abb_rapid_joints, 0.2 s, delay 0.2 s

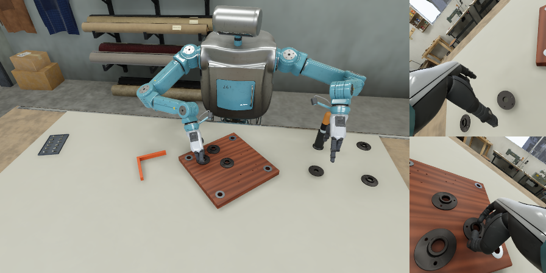R joints 77 38 -68 107 46 -69 60, 584 -98 789, -5 21 -98, 98 18 -1, 12, tips 17 28 106, 18 65 107, 6 44 66. L joints 68 71 -38 109 64 -78 34, 566 391 894, 0 0 -100, -100 -5 0, 72, tips 15 12 123, 16 -105 124, 6 -44 75. Torso joints 160. Base. Camera 1351 72 1550, -76 -16 -63, -18 98 -3
T_ROB_R: MoveAbsJ [77.0,38.2,-68.3,107.0,46.3,-68.7,59.5], vmax, fine, tool0;
T_ROB_R: g_MoveTo 12.1;
T_ROB_R: Set_thumb [17.4,27.6,106.4];
T_ROB_R: Set_index [17.8,65.4,107.4];
T_ROB_R: Set_middle [6.2,44.1,66.5];
T_ROB_L: MoveAbsJ [68.3,71.1,-38.4,109.5,63.5,-77.5,33.9], vmax, fine, tool0;
T_ROB_L: g_MoveTo 71.7;
T_ROB_L: Set_thumb [15.2,12.3,123.0];
T_ROB_L: Set_index [15.5,-105.2,123.8];
T_ROB_L: Set_middle [6.0,-43.6,74.7];
Set_torso [160.3];
Set_base [0.0,0.0,0.0];

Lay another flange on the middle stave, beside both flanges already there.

T_ROB_R: MoveAbsJ [79.0,41.9,-66.4,111.7,49.4,-72.2,58.9], vmax, fine, tool0;
T_ROB_R: g_MoveTo 23.5;
T_ROB_R: Set_thumb [16.4,20.6,106.4];
T_ROB_R: Set_index [16.7,73.7,107.6];
T_ROB_R: Set_middle [6.2,43.6,71.5];
T_ROB_L: MoveAbsJ [61.7,76.0,-37.0,94.8,76.8,-64.5,7.5], vmax, fine, tool0;
T_ROB_L: g_MoveTo 47.8;
T_ROB_L: Set_thumb [15.4,-3.3,123.6];
T_ROB_L: Set_index [15.6,-83.6,115.2];
T_ROB_L: Set_middle [6.2,-43.1,75.2];
Set_base [0.0,0.2,0.0];
